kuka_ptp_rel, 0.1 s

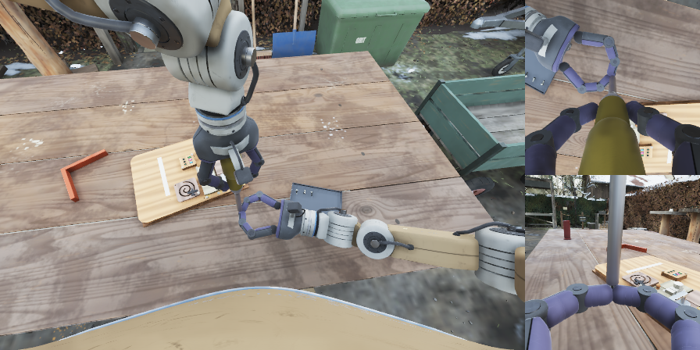R joints 33 30 -89 93 9 20 126, 304 55 100, 19 98 0, 98 -19 0, 0, tips 0 -7 129, 0 6 130. L joints 122 0 -100 107 -71 26 132, 302 49 238, -1 0 -100, -40 92 1, 22, tips 0 19 145, 0 -19 146. Torso joints 489. Base. Head 0 57. Camera 92 -1 584, 54 0 -84, 0 -100 0

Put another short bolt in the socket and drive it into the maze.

R: SET_thumb({thumb_x 0.0, thumb_y -3.0, thumb_z 1.0})
R: SET_index({index_x 0.0, index_y 2.5, index_z 0.5})
L: GRIP(7.3)
